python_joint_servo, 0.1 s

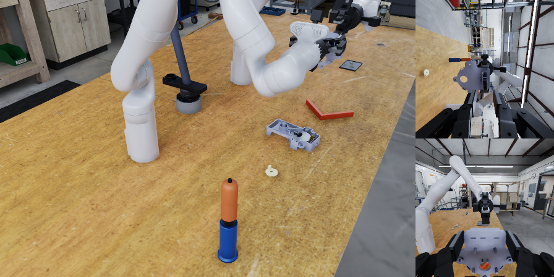R joints -11 37 -16 109 -87 81 -35, 487 -16 369, 0 100 0, 100 0 0, 70. L joints -28 40 -27 106 -74 80 52, 490 97 369, 0 -100 -2, -3 -2 100, 30. Camera 752 -1003 692, -46 69 -56, 84 55 -1
right.servo_j([-0.187, 0.652, -0.284, 1.900, -1.512, 1.407, -0.609])
right.gripper.move(0.070)
left.servo_j([-0.488, 0.690, -0.465, 1.857, -1.285, 1.403, 0.908])
left.gripper.move(0.030)

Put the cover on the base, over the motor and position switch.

right.servo_j([-0.187, 0.652, -0.284, 1.900, -1.512, 1.407, -0.610])
right.gripper.move(0.060)
left.servo_j([-0.455, 0.700, -0.481, 1.872, -1.327, 1.372, 0.912])
